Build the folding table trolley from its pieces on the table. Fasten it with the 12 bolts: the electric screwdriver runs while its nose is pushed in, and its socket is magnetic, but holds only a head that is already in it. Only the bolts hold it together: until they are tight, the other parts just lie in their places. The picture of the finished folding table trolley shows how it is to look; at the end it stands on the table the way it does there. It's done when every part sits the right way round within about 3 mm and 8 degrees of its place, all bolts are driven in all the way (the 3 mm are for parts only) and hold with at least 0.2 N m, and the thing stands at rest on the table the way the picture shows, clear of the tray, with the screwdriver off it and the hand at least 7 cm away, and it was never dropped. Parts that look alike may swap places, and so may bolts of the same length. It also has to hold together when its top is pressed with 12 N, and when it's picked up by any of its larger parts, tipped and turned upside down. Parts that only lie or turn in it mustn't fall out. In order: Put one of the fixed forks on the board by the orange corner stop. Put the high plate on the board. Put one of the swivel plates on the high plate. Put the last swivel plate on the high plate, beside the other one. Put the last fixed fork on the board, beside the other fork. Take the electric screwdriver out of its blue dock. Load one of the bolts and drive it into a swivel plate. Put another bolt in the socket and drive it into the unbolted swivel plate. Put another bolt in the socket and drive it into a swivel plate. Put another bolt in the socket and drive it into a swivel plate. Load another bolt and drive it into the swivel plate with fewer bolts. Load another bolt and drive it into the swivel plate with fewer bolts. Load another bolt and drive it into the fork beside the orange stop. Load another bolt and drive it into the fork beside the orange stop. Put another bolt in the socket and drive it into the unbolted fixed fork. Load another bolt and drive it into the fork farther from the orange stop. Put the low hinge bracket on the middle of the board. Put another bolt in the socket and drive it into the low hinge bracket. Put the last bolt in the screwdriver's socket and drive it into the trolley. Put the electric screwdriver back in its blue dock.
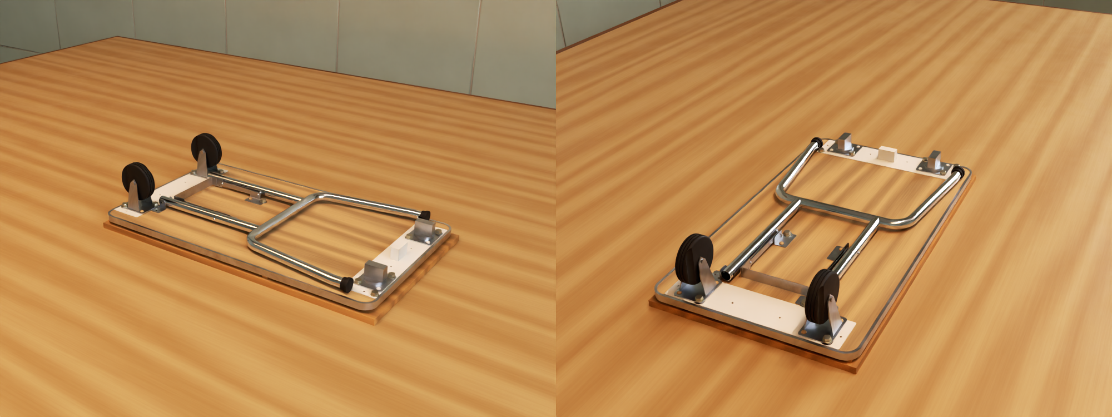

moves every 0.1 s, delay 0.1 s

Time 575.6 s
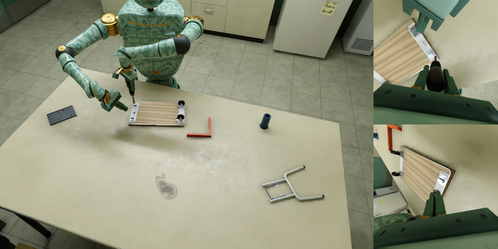C550 R425758495563577513437559449002e345702541 L428743521500600501432500573034e500672519

R519500501489487494500
R519500501489487493500
R519500500489487493500
R519501499489488494500
R520500499489488493500
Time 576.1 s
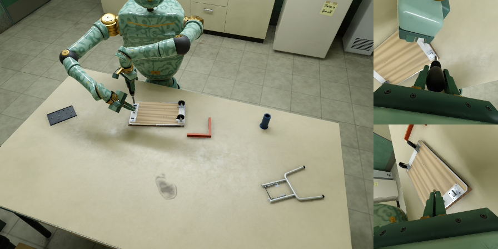C550 R435759495568572514461553424002e349706539 L428743521500600501432500573034e500672519

R519500499488488493500
R519501500488488493500
R519500499488488493500
R520500499488488493500
R519501499487489493500
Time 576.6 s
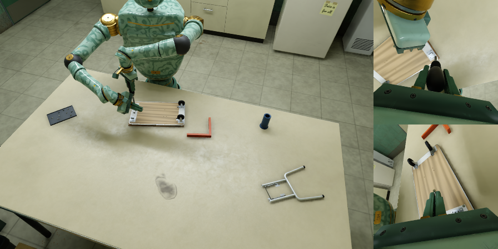C550 R446759495574566516486538408002e355710536 L428743521500600501432500573034e500672519

R519502500487489493500
R519502500487489493500
R519503500488490494500
R519504500488490494500
R518507500489491494500
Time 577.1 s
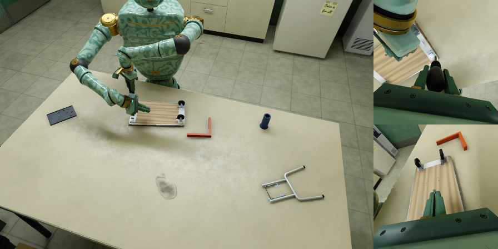C550 R456760495578560517510515402002e362716534 L428743521500600501432500573034e500672519

R517512501492494496500
R515515502495496497500
R511517502
R507516501
R505512501500500500500
